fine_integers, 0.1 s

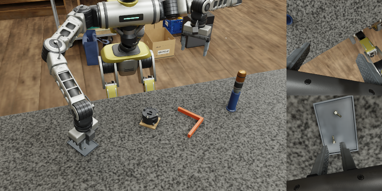R 553 -297 37, -10 -9 -99, -63 77 0, 24. L 314 249 268, 0 0 -100, -71 -71 0, 96. Base. Camera 1242 -236 842, -74 20 -64, 25 97 1
55256,-29682,3709,10148,-28406,738,2415,31433,24864,26809,-29012,11975,-12,9598,0,0,0

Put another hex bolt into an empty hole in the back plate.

55243,-29731,3208,10149,-28407,739,1515,31433,24863,26808,-29010,11975,-17,9598,1,1,-3
